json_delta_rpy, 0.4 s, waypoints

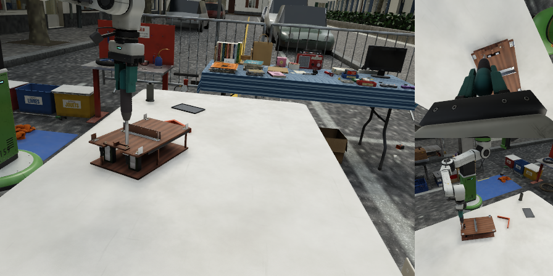R 716 -410 1034, -2 -4 -100, -88 48 0, 32. Base. Camera 1051 -1332 1266, -9 93 -36, 99 13 7

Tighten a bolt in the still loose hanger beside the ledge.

{"arm": {"position": {"x": 8.6, "y": -0.9, "z": 14.4}, "grip": 0.00}}
